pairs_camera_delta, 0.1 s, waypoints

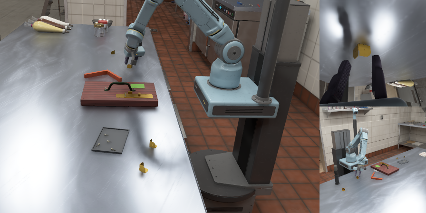R -172 -237 1754, -28 62 73, -87 16 -47, 38. Base. Camera 586, 7 -90 -43

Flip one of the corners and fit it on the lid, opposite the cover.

position x=+0 y=+5 z=+3 rotation rx=-0.9 ry=-0.3 rz=-1.2 | base forward=+0 left=+0 turn_left=+0.0
